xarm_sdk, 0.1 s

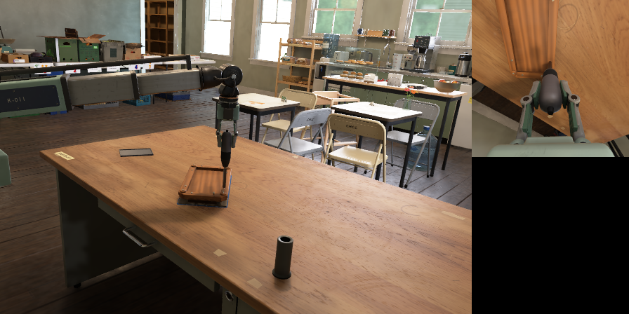R 753 -374 210, 0 -1 -100, 74 -67 0, 34. Base. Camera -147 -1303 578, 68 66 -31, 71 -70 6
arm.set_servo_cartesian([753.1, -374.5, 210.0, 179.8, 0.3, 48.0])
arm.set_gripper_position(303)
base.move(0.0, 0.0, 0.0)

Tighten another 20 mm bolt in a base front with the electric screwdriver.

arm.set_servo_cartesian([753.1, -374.4, 203.0, 180.0, 0.3, 48.0])
arm.set_gripper_position(216)
